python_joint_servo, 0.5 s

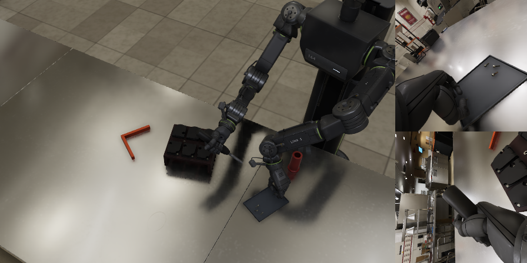R joints 38 4 -25 78 -1 -33 152, 733 -47 225, 73 64 25, 62 -45 -64, 0, tips 30 55 86, 16 30 59, 5 28 59, -7 25 56, -18 25 53. L joints 87 10 -127 66 75 -79 143, 594 154 16, 6 -4 -100, -21 -98 2, 3, tips 14 -28 90, 15 -51 92, 6 -36 62, -9 -34 55, -18 -33 50. Torso joints 688. Base. Camera 1361 515 1326, -45 -46 -76, -71 71 0
right.servo_j([0.655, 0.068, -0.437, 1.362, -0.020, -0.576, 2.646])
right.gripper.move(0.000)
right.move_thumb(0.030, 0.055, 0.086)
right.move_index(0.016, 0.030, 0.059)
right.move_middle(0.005, 0.028, 0.059)
right.move_ring(-0.007, 0.025, 0.056)
right.move_little(-0.018, 0.025, 0.053)
left.servo_j([1.525, 0.181, -2.215, 1.154, 1.304, -1.377, 2.499])
left.gripper.move(0.003)
left.move_thumb(0.014, -0.028, 0.090)
left.move_index(0.015, -0.051, 0.092)
left.move_middle(0.006, -0.036, 0.062)
left.move_ring(-0.009, -0.034, 0.055)
left.move_little(-0.018, -0.033, 0.050)
torso.move(0.688)
base.move(0.000, 0.000, 0.000)

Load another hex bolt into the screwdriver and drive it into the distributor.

right.servo_j([0.657, 0.069, -0.438, 1.364, -0.017, -0.584, 2.645])
right.move_thumb(0.028, 0.059, 0.083)
right.move_index(0.018, 0.037, 0.046)
right.move_middle(0.004, 0.037, 0.049)
right.move_ring(-0.009, 0.037, 0.043)
right.move_little(-0.018, 0.035, 0.037)
left.servo_j([1.571, 0.309, -2.192, 1.285, 1.248, -1.184, 2.125])
